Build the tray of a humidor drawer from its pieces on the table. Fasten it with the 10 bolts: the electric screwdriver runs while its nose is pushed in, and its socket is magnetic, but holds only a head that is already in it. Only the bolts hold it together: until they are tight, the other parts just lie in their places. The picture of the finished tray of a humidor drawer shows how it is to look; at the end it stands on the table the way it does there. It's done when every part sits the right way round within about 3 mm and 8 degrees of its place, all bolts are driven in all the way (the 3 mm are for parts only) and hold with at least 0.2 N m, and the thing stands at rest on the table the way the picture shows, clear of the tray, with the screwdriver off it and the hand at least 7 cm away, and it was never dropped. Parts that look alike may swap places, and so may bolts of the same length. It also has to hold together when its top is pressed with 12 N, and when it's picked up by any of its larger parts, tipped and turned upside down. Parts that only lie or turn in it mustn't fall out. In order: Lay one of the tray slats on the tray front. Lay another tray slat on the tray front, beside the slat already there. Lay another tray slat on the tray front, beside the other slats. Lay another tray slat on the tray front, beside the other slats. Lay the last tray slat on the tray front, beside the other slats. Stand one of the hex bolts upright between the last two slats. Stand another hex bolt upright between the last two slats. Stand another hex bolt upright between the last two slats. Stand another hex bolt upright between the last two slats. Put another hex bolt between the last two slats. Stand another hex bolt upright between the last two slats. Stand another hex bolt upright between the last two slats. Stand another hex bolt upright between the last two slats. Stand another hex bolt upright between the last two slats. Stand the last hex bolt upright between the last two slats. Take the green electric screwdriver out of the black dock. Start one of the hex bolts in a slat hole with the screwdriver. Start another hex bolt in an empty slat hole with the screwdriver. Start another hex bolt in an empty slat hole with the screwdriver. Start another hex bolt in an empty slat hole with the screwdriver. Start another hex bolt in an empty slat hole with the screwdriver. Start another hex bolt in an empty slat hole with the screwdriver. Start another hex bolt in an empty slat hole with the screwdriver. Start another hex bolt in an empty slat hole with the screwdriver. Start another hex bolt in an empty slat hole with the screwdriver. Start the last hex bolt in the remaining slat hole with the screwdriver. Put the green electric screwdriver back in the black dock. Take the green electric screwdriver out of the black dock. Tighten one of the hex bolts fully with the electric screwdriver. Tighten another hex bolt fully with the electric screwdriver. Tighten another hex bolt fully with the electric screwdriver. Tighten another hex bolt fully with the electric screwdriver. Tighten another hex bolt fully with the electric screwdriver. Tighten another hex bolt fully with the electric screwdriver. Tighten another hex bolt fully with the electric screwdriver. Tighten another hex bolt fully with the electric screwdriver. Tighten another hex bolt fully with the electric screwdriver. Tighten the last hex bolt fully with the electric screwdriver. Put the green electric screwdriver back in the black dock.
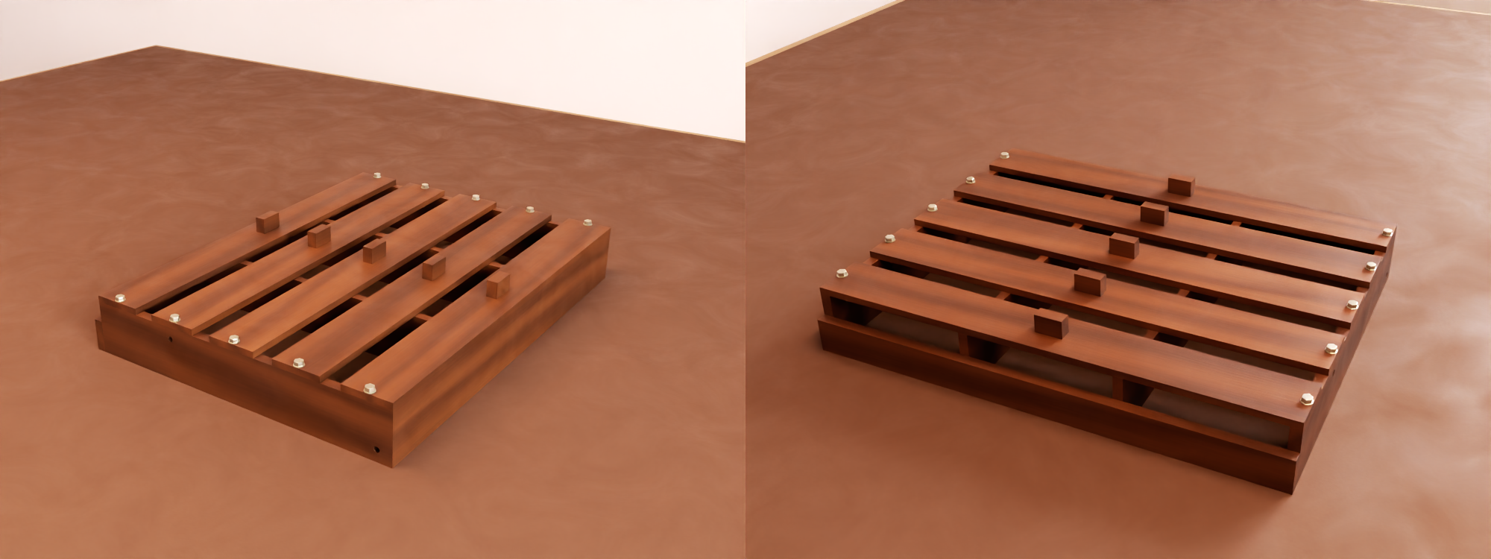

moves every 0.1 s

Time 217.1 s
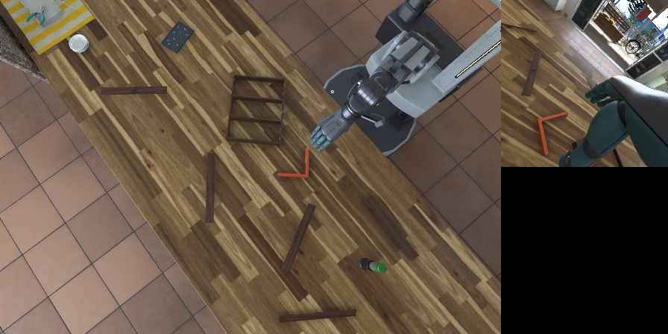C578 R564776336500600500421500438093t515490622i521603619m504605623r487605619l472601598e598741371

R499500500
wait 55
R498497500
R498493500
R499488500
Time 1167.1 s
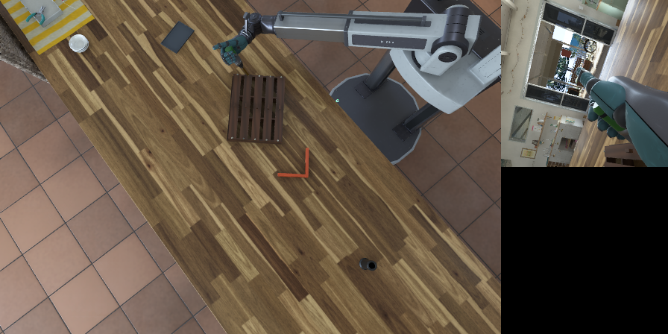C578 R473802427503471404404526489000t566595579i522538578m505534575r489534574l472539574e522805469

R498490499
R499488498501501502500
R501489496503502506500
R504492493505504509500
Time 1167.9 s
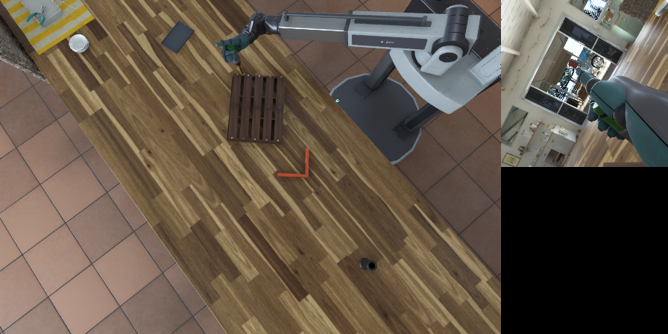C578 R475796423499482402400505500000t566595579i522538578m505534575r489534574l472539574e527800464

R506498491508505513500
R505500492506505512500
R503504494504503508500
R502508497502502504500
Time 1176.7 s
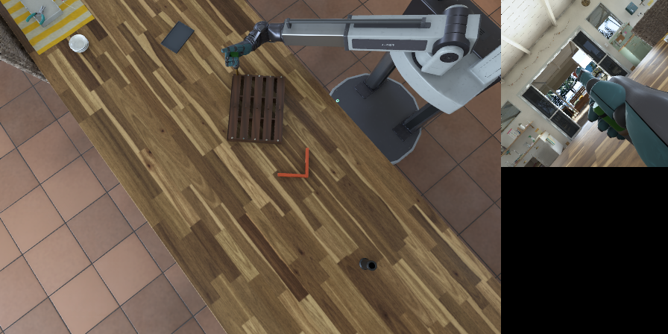C578 R477802419494492400401486507000t566595579i522538577m505534575r489534574l472538574e530806460

hold
hold
hold
hold
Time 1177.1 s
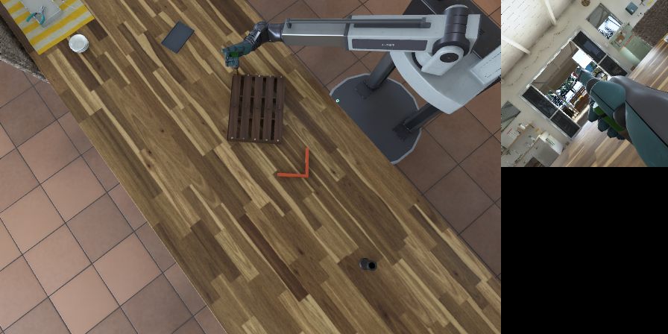C578 R477802419494492400401486507000t566595579i522538577m505534575r489534574l472538574e530806460

hold
hold
hold
hold
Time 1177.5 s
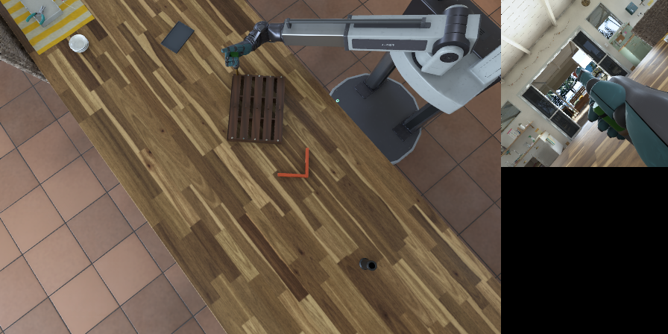C578 R477802419494492400401486507000t566595579i522538577m505534575r489534574l472538574e530806460

hold
hold
hold
hold
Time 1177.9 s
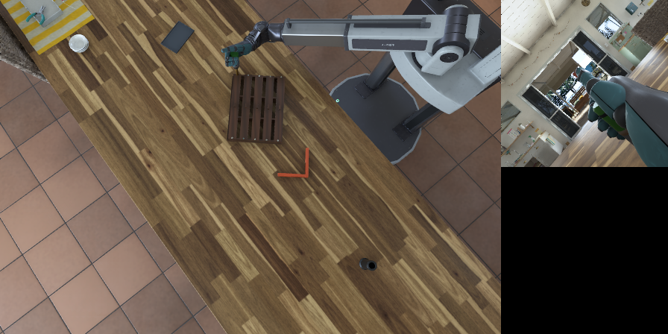C578 R477802419494492400401486507000t566595579i522538577m505534575r489534574l472538574e530806460

hold
hold
hold
hold
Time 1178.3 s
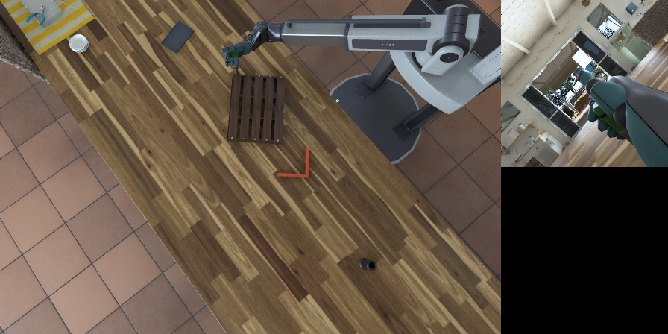C578 R477802419494492400401486507000t566595579i522538577m505534575r489534574l472538574e530806460

hold
hold
hold
hold
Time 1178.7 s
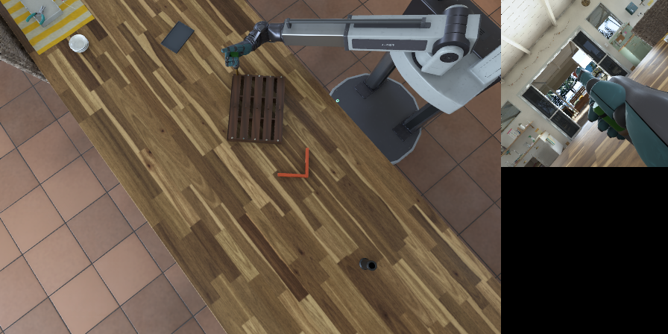C578 R477802419494492400401486507000t566595579i522538577m505534575r489534574l472538574e530806460

R499501499
R500499500
R501498500
R502498500499500500500
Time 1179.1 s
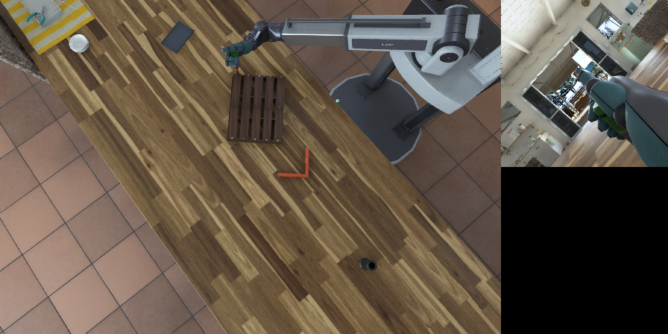C578 R477801419494492400401486507000t566595579i522538577m505534575r489534574l472538574e530805460

R504499498500500502500
R507499495502500505500
R511501492505500507500
R515503489506500509500
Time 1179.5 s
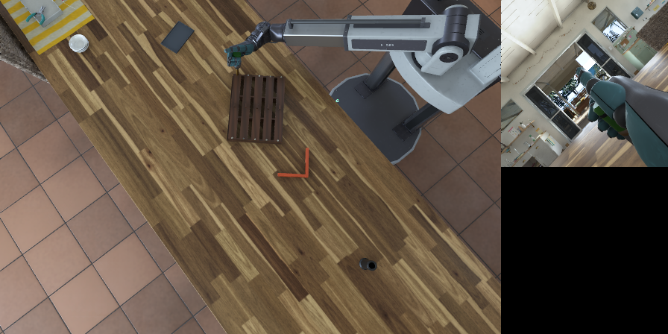C578 R480801418494495400402479506000t566595579i522538577m505534575r489533574l472538574e532805460

R517504487507500511500
R518506486508500512500
R518507486508500512500
R518508488508500512500
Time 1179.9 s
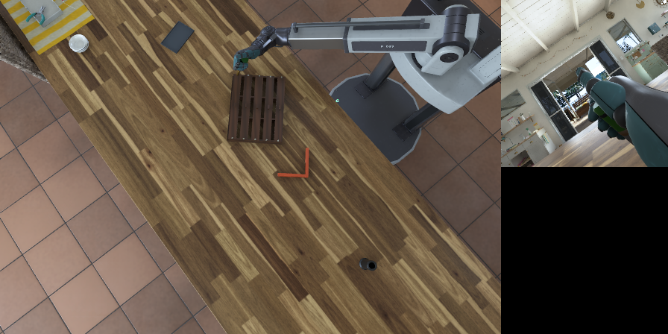C578 R488804413494505400408462503000t566595579i522538577m505534575r489533574l472538574e538807456

R515507490507499511500
R511506492506499509500
R507503494504500505500
R504499496502500502500
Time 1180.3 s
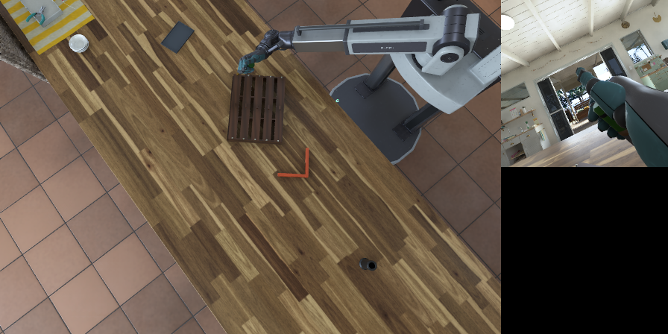C578 R493807409493512401413450500000t566595579i522538577m505534575r489533574l472538574e541809454

R502493496
R500489494
R497487486499500498500
R493487476498500496500
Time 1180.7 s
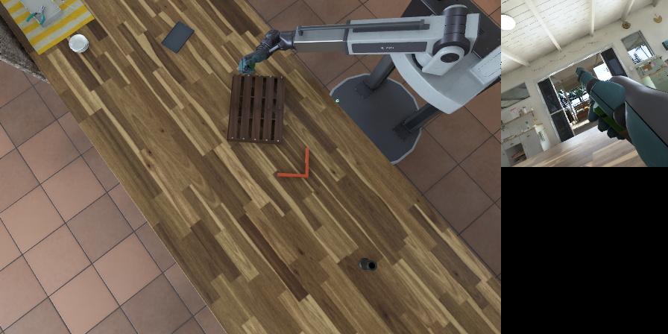C578 R493803406494511401413451500000t566595579i522538577m505534575r489533574l472538574e542806451

R489487466497500495500
R486486458497500494500
R485486455496500493500
R484486453496500492500
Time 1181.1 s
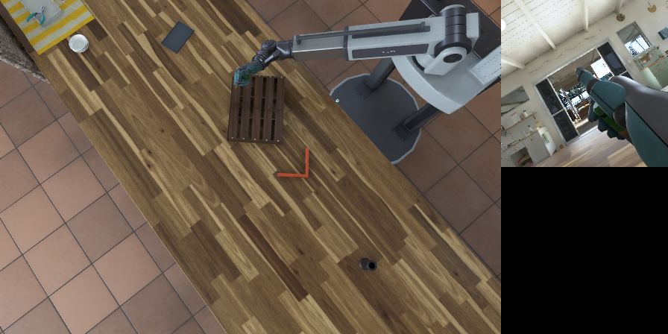C578 R488797390495506400409459502000t566595579i522538577m505534575r489533574l472538574e538801437

R484488452496501492500
R485491452496501492500
R485494452495501492500
R484498451495501492500
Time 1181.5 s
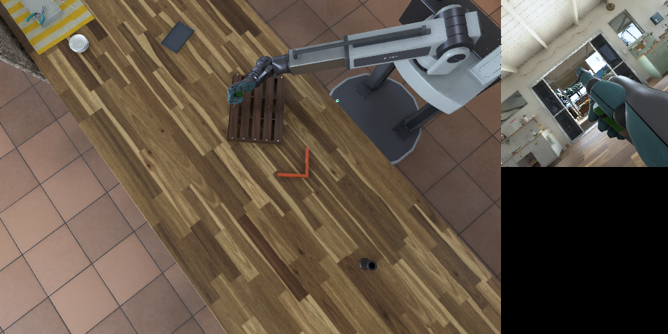C578 R481793370495499400405470505000t566595579i522538577m505534575r489533574l472538574e533798419

R484501451496500492500
R485502452496500492500
R486503457496501493500
R487505465497501494500
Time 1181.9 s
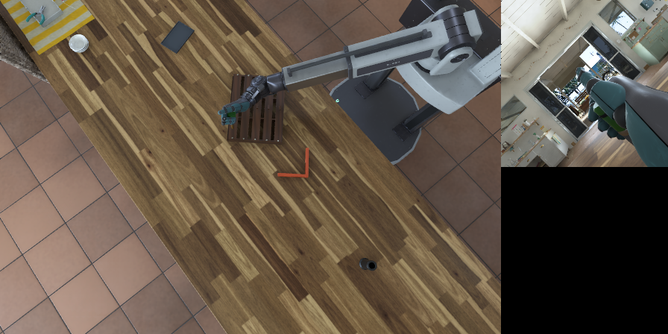C578 R475794350495492400402482506000t566595579i522538577m505534575r489533574l472538574e528800402

R491508477498501495500
R496511490
R500509498
R500504501
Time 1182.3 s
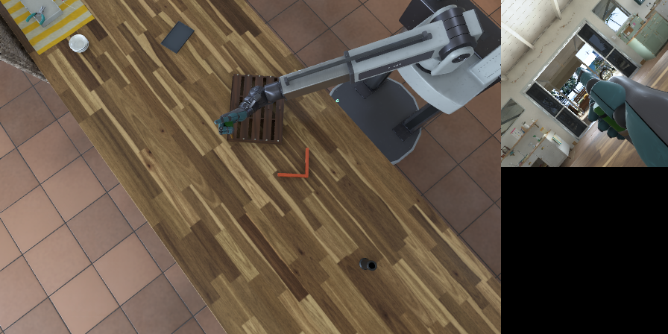C578 R473798344494490401401486507000t566595579i522538577m505534575r489533574l472538574e526803396

hold
hold
R500499499501500500500
hold
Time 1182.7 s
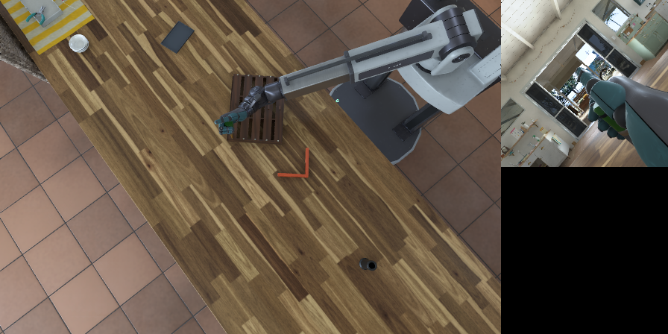C578 R473798344494490401401486507000t566595579i522538577m505534575r489533574l472538574e526803396

R500500500
hold
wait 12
R499501499
R499502499
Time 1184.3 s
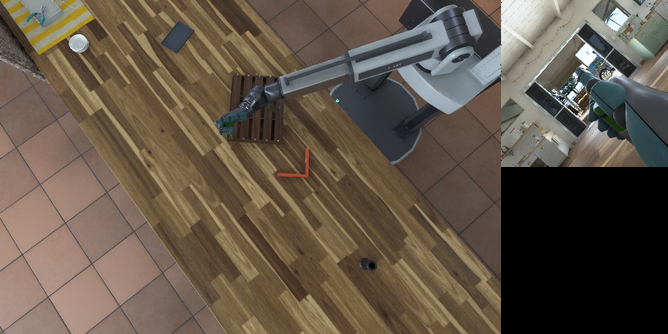C578 R472799344494490401401486507000t566595579i522538577m505534575r489533574l472538574e526803396

R500503499
R500503499
R500503499
R499503499
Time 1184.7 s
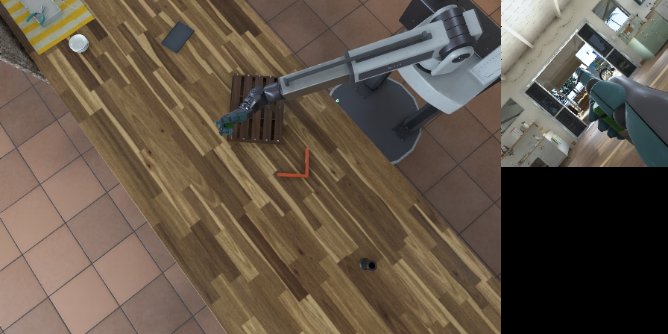C578 R473800344494491401401486507000t566595579i522538577m505534575r489533574l472538574e526804396

R499504499
R499504499
R499503499
hold
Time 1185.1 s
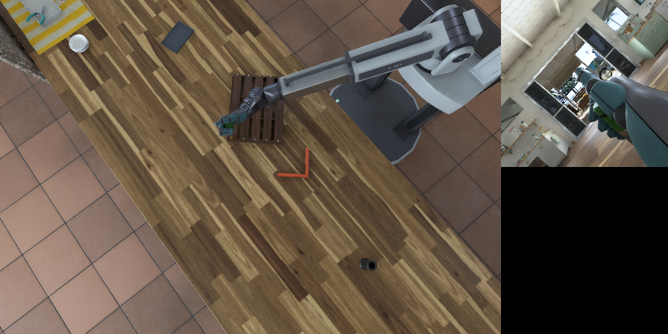C578 R472800343494491401401486507000t566595579i522538577m505534575r489533574l472538574e525805395

hold
R499503500
hold
hold
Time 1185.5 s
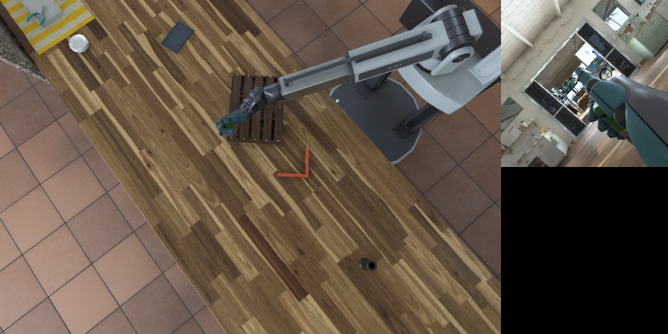C578 R472801343494492401401486507000t566595579i522538577m505534575r489533574l472538574e525805395

R499503500
hold
hold
hold
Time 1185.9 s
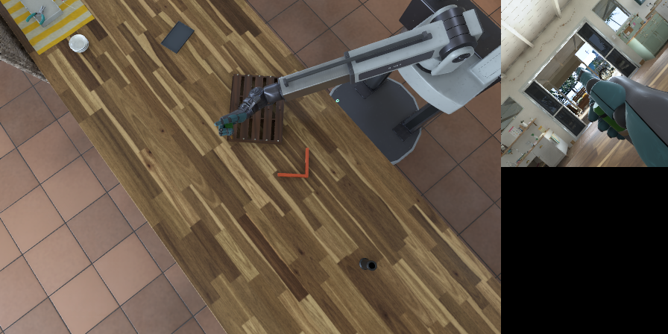C578 R472801344494492401401486507000t566595579i522538577m505534575r489533574l472538574e525805395

hold
R499503499
hold
hold
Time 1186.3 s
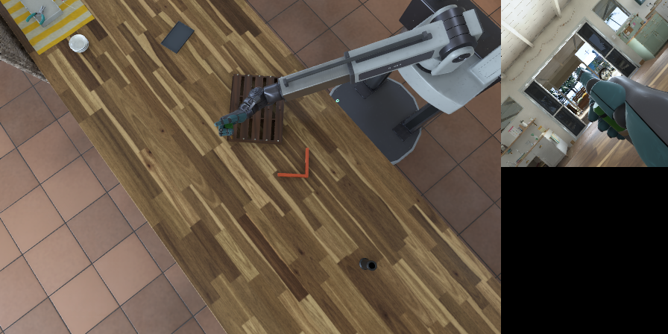C578 R472801343494492400401486507000t566595579i522538577m505534575r489533574l472538574e525805395

R500503500
hold
R499503500
hold
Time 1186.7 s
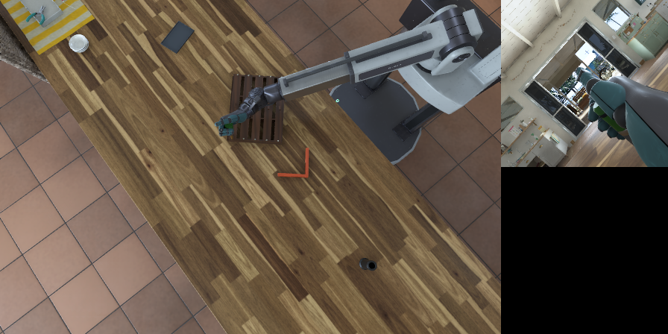C578 R472801343494492400401485507000t566595579i522538577m505534575r489533574l472538574e525805395

R499503500
hold
hold
R499503500
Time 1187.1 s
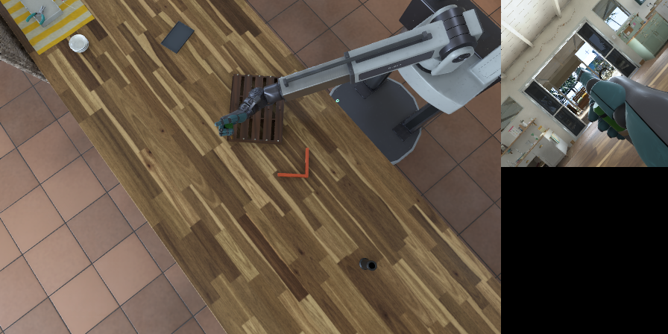C578 R472801343494492400401486507000t566595579i522538577m505534575r489533574l472538574e525805395

hold
hold
R499503500
hold
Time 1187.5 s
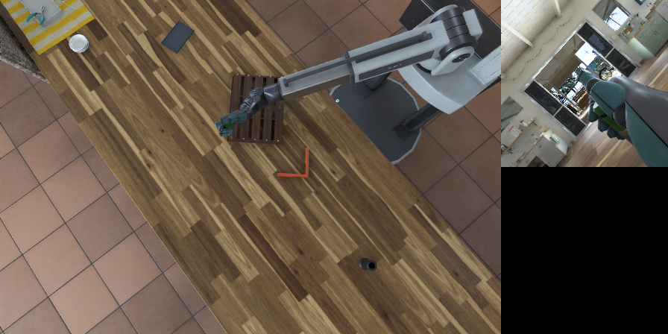C578 R472801344494492400401486507000t566595579i522538577m505534575r489533574l472538574e525806395

hold
R499503499
hold
R499503500
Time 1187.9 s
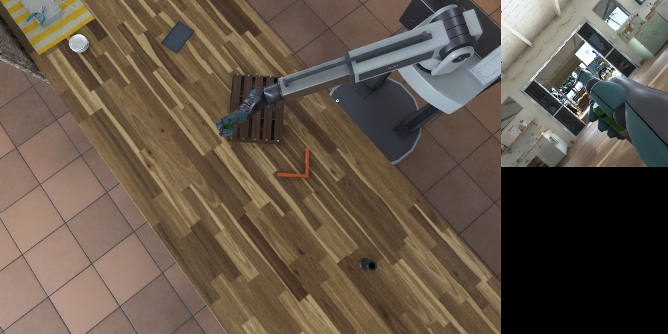C578 R472802343494492400401486507000t566595579i522538577m505534575r489533574l472538574e525806395

R499503500
hold
hold
R499503500m500501492
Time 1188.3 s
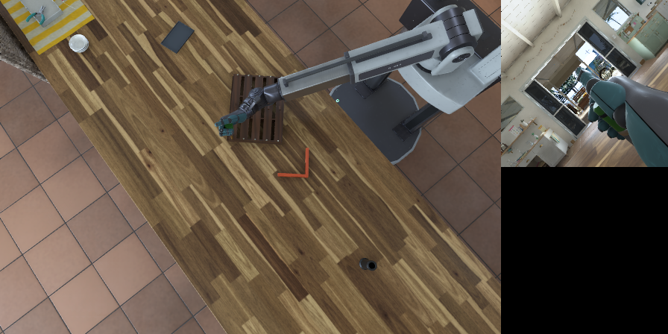C578 R472802343495492400401486507000t566595579i522537577m505533574r489533574l472538574e525806395

Ri500499493
hold
R499504500
hold
R499503500
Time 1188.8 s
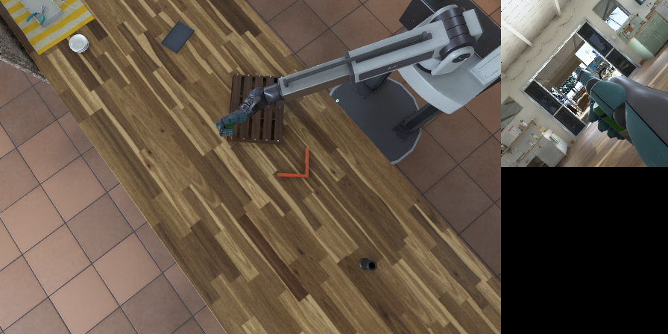C578 R472802343494492400401485507000t566595579i521537577m505534574r489533574l472538574e525806395

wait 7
R499502500
R499500501
R500499501
R501499501499500500500
